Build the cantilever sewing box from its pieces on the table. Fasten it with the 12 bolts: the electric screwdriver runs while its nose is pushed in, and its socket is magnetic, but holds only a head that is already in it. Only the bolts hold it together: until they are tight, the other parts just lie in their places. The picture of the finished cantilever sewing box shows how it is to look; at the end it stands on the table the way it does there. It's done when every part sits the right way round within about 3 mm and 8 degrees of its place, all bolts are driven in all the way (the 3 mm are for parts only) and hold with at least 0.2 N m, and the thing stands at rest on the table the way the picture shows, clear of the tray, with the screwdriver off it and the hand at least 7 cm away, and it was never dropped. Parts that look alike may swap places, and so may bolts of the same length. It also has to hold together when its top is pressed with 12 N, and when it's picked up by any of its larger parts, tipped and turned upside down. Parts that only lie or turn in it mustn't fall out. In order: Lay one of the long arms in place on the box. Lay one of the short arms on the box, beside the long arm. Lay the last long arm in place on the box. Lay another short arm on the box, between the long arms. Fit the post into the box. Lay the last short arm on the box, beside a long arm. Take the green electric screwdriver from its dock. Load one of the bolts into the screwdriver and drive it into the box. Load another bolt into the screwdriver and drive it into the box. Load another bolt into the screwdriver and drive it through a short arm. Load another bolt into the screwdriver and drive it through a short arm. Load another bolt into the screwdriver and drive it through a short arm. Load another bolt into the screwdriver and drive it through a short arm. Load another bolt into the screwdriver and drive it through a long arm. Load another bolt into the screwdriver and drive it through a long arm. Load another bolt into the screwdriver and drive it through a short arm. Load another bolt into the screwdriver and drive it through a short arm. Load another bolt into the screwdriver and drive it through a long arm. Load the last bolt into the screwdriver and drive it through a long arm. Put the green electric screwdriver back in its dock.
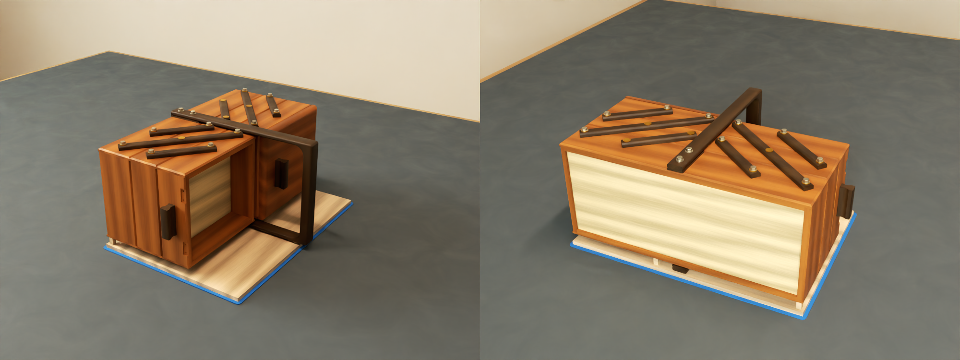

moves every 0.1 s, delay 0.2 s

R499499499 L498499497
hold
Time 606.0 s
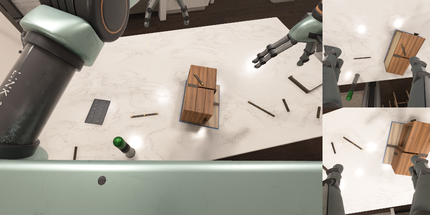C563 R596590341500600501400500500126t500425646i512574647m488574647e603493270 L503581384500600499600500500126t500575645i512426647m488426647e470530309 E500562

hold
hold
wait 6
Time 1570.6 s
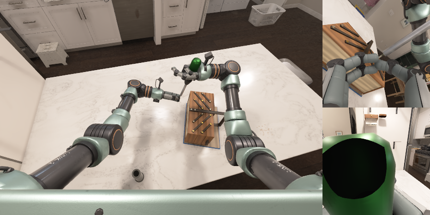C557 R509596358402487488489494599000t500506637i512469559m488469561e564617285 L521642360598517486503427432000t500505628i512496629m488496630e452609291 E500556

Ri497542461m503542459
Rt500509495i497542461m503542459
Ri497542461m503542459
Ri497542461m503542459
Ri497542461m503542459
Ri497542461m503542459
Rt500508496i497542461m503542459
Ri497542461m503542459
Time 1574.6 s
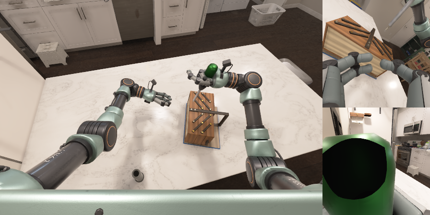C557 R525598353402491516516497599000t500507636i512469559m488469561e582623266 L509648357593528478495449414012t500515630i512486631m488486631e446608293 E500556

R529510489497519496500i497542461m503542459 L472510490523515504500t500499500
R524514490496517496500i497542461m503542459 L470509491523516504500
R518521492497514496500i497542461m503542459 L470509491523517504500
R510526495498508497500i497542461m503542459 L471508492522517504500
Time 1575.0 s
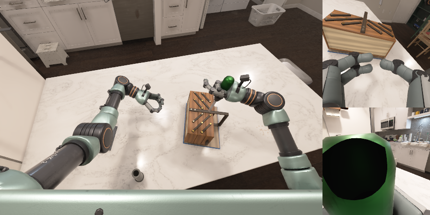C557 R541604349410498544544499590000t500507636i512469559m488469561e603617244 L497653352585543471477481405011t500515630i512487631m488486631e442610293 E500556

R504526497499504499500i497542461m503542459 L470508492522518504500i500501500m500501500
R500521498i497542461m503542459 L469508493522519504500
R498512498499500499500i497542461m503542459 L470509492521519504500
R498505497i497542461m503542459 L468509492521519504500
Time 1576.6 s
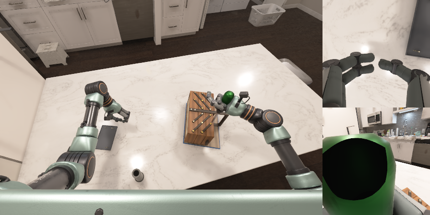C556 R547619347418502556557501582000t500506637i512469559m488469561e605617234 L442676342531594488406532512007t500512630i512489630m488489631e428624272 E500556

Rt500508496i497542461m503542459 L475511496514522509500
Ri497542461m503542459 L479512497512521509500
Ri497542461m503542459 L482517498510518508500
Ri497542461m503542459 L487522499508513506500
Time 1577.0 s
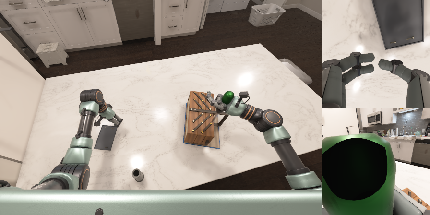C556 R547619347418502556557501582000t500506637i512469559m488469561e605617234 L430680342517599502413514547007t500512630i512489630m488489631e425627263 E500556

Ri497542461m503542459 L492523499505508504500
Ri497542461m503542459 L496520499502503502500
R500498499i497542461m503542459 L498514499
Ri497542461m503542459
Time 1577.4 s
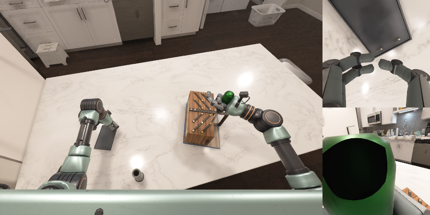C556 R547619347418502557557501582000t500506637i512469559m488469561e605617234 L424689343508599511424499565007t500512630i512489630m488489631e424629258 E500556

Ri497542461m503542459 L500500499
Ri497542461m503542459
Ri497542461m503542459
Ri497542461m503542459
Ri497542461m503542459
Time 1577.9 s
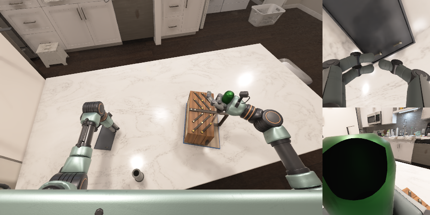C556 R547619347418502557557501582000t500506637i512469559m488469561e605617234 L423693342508599511424499566007t500512630i512489630m488489631e424629258 E500556

Ri497542461m503542459
Ri497542461m503542459
Ri497542461m503542459
Ri497542461m503542459
Ri497542461m503542459
Ri497542461m503542459
Ri497542461m503542459
Ri497542461m503542459
Ri497542461m503542459
Ri497542461m503542459
Rt500508495i497542461m503542459
Ri497542461m503542459
Ri497542461m503542459
R499499498i497542461m503542459
R498500498t500507497i497542461m503542459
R498501498i497542461m503542459
R498501498i497542461m503542459
Ri497542461m503542459
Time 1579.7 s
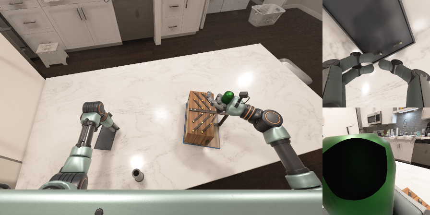C556 R547619347418502557557501582000t500507635i512469559m488469561e604617234 L423693342508599511424499566007t500512630i512489630m488489631e424629258 E500556

R499500498i497542461m503542459
Rt500507497i497542461m503542459
R499500499i497542461m503542459
Ri497542461m503542459
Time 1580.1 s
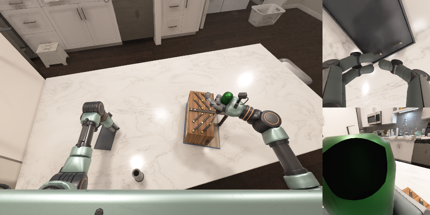C556 R546620346418502557557501582000t500507636i512469559m488469561e604618234 L423693342508599511424499566007t500512630i512489630m488489631e424629258 E500556

R499500499i497542461m503542459
R499499499i497542461m503542459
R499499498i497542461m503542459
R500499498i497542461m503542459
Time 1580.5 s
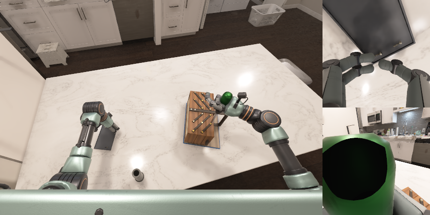C556 R546620347417503556556501583000t500506636i512469559m488469561e604618234 L423693343508599511424499566007t500512630i512489630m488489631e425629258 E500556

R501499498i497542461m503542459
Ri497542461m503542459
R500498499i497542461m503542459
R500498500i497542461m503542459
R499499500i497542461m503542459
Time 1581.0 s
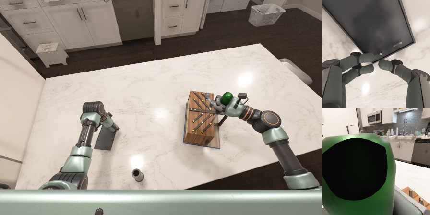C556 R546621346418503556557501582000t500506636i512469559m488469561e604618233 L423693343508599511424499566007t500512630i512489630m488489631e424629258 E500556

Ri497542461m503542459
R499499498i497542461m503542459
R499499498i497542461m503542459
Ri497542461m503542459
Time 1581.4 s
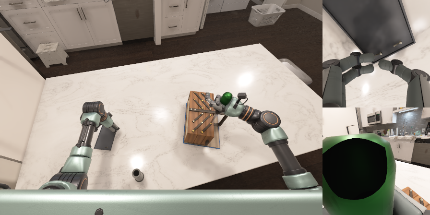C556 R546621347418502557557501582000t500506636i512469559m488469561e603618234 L423693343508599511424499566007t500512630i512489630m488489631e424629258 E500556

R500500499i497542461m503542459
Ri497542461m503542459
R499499499i497542461m503542459
Ri497542461m503542459
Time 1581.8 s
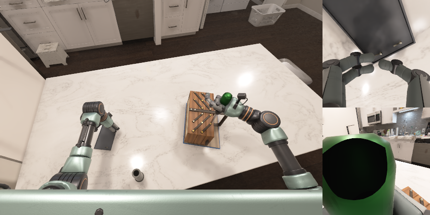C556 R546621347418502557557501582000t500506636i512469559m488469561e603618234 L423693343508599511424499566007t500512630i512489630m488489631e424629258 E500556

Ri497542461m503542459
Ri497542461m503542459
Ri497542461m503542459
Ri497542461m503542459
R500500498i497542461m503542459
R500503498i497542461m503542459
R499505499i497542461m503542459
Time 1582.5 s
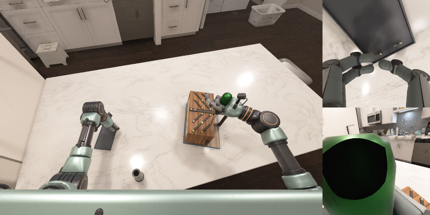C556 R546622347418502557557501582000t500506636i512469559m488469561e603618234 L423693343508599511424499566007t500512630i512489630m488489631e424629258 E500556

R499506499i497542461m503542459
R500506499i497542461m503542459
Ri497542461m503542459
Ri497542461m503542459
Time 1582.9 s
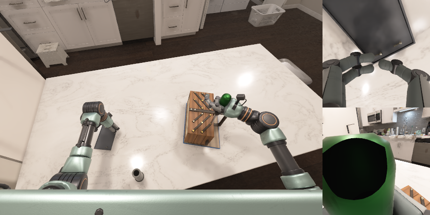C556 R546623347417503556556501583000t500506636i512469559m488469561e602619234 L423693343508599511424499566007t500512630i512489630m488489631e425629258 E500556

Ri497542461m503542459
Ri497542461m503542459
Ri497542461m503542459
Ri497542461m503542459
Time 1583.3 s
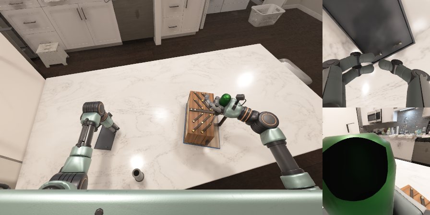C556 R546623347417504556556500583000t500506636i512469559m488469561e602619234 L423693343508599511424499566007t500512630i512489630m488489631e425629258 E500556

R501504499i497542461m503542459
Ri497542461m503542459
R501504499i497542461m503542459
R501505499i497542461m503542459
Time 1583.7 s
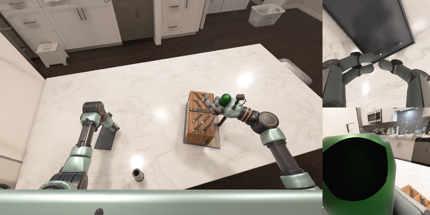C556 R546624347417504556556500583000t500506636i512469559m488469561e602619234 L423693343508599511424499566007t500512630i512489630m488489631e425629258 E500556

Ri497542461m503542459
Ri497542461m503542459
Ri497542461m503542459
Ri497542461m503542459
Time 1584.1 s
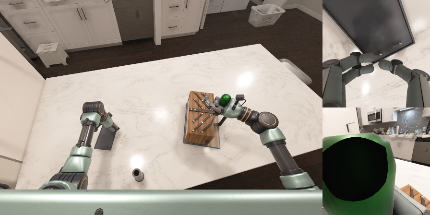C556 R546624347417504556556500583000t500506636i512469559m488469561e602619234 L423693343508599511424499566007t500512630i512489630m488489631e425629258 E500556

R501505499i497542461m503542459
Ri497542461m503542459
Ri497542461m503542459
Ri497542461m503542459
